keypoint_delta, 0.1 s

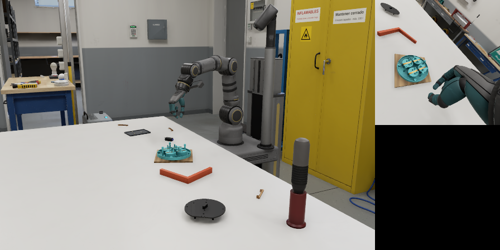R -43 310 1453, 11 99 -5, -76 5 -65, 4, tips 13 26 103, 14 48 103, 5 36 61. Base. Camera 448, 0 23 97, 100 1 0

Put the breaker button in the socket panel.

R460520546507498496516498499t501508497i501497497m500500499 B500500500
